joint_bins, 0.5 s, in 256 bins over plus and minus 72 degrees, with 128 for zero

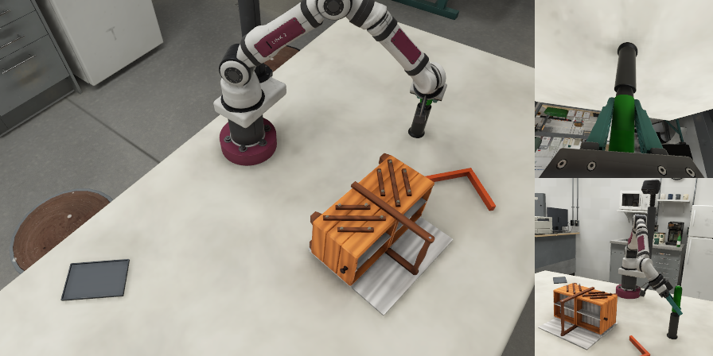R joints -26 44 90 41 60 -132, 373 356 129, -14 65 -75, -98 -21 0, 33. Camera 645 -603 921, -44 45 -78, 77 64 -6

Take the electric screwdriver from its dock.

128 123 128 123 132 133 0
